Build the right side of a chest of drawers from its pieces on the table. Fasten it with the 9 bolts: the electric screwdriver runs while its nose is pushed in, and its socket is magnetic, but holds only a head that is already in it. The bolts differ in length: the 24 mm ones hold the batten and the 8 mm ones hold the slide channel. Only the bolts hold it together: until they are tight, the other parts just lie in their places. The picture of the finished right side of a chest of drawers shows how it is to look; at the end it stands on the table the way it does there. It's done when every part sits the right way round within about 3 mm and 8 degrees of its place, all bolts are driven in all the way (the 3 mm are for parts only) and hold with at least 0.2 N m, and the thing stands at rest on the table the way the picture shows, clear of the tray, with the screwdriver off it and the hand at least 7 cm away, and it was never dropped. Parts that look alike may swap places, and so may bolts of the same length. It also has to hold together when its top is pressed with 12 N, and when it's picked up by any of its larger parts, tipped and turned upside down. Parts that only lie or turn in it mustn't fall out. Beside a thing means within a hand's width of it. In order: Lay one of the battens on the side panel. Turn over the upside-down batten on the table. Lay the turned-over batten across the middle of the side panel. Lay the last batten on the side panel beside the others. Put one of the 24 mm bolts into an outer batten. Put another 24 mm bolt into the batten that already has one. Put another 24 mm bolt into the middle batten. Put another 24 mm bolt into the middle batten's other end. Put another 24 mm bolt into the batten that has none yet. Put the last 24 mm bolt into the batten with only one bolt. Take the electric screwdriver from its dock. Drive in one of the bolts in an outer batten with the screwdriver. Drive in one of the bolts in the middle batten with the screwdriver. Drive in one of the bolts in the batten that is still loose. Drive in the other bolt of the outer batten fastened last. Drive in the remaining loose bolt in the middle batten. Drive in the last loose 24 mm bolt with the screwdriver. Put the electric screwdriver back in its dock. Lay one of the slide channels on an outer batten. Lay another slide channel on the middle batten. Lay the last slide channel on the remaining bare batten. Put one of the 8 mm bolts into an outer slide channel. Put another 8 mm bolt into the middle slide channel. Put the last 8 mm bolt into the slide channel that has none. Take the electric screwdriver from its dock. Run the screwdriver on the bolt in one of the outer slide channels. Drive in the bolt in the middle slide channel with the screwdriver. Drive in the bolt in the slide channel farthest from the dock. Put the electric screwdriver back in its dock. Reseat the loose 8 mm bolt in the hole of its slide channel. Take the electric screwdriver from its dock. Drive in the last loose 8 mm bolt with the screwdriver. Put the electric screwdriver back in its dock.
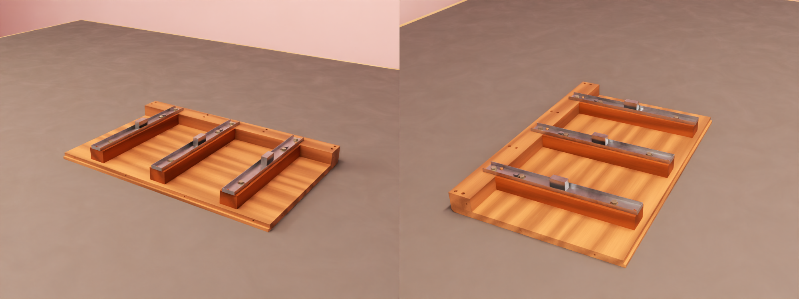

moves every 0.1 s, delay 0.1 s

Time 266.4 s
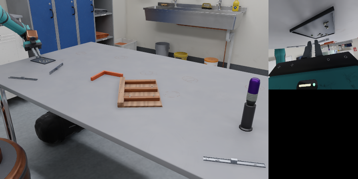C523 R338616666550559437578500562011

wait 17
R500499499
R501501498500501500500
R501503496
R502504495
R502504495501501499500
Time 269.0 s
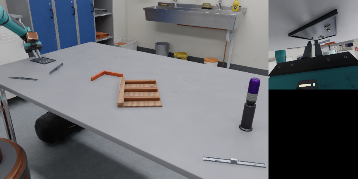C523 R339619664550559436579499561011

R502504496
R501504497
R501503498
R500502499
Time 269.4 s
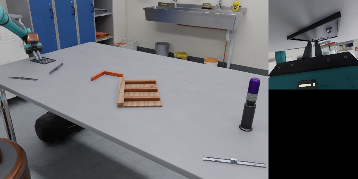C523 R340621663550559436579499561011

R500501499
R499500499500500500489
hold
hold
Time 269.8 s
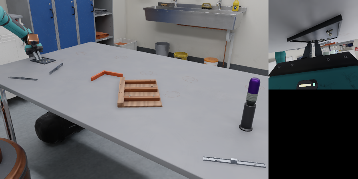C523 R340622663550559436579499561011

hold
hold
hold
hold
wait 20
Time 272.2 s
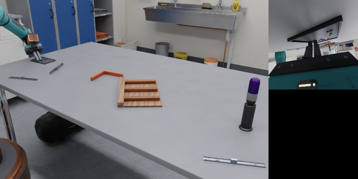C523 R340622663550559436579499561006

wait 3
R500498499
R500493499
R501486498501501501500
R505476494502501501500
R513473488503501501500
R525478478506500502500
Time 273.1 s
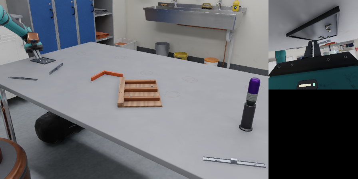C523 R341618663549560436580500561006

R536486469509501503500
R544493462512501505500
R548495459513501505500
R549496458513501505500
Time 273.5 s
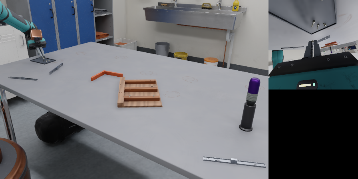C523 R352613654546567442580497559006

R549496458513502505500
R549496458513502505500
R549496458513502505500
R549496458513502505500
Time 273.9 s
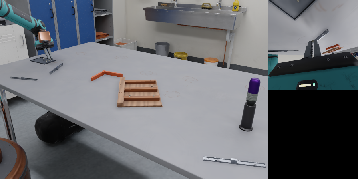C523 R367612641541577451582494557006

R550496458513502505500
R551495458513502505500
R551495458512502505500
R551495458512502505500
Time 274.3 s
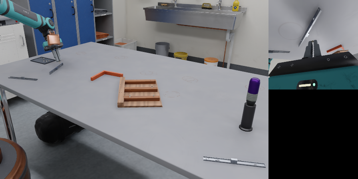C523 R384612626534586462584491554006

R550495458512502505500
R550496458512502506500
R550496457512502506500
R551496457512502506500
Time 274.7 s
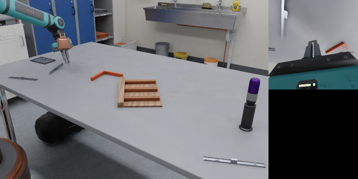C523 R402610612527593475586489550006

R551496457512503506500
R550497457512503506500
R549497458512503506500
R549497458512503506500
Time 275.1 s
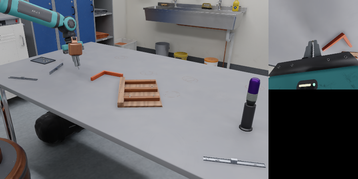C523 R421610595517598490588489546006

R549496458512503506500
R548496457511502506500
R548496457511502506500
R548496457511503507500
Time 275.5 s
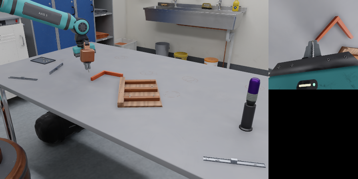C523 R436609582510599503590489542006

R550496458511503507500
R550495457511503507500
R550496457511502507500
R549497458511503507500
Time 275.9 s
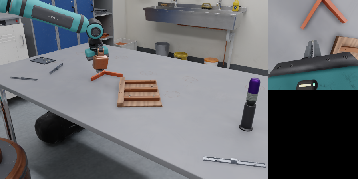C523 R455608565501598518592492537006

R549498459511503507500
R549498460511503507500
R549497460511502508500
R549496459511502508500
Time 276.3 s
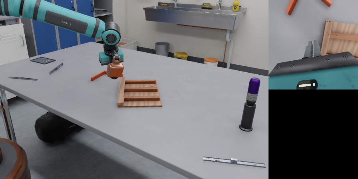C523 R473608551493595531594496533006

R546496459511502508500
R542497463510502507500
R534500470508502506500
R523507482
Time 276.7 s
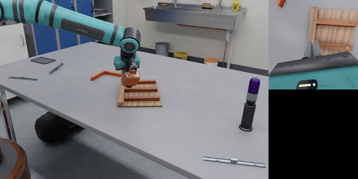C523 R489607536485589544595501531006

R511511491502501502500
R503512498
R500508499
R499504500
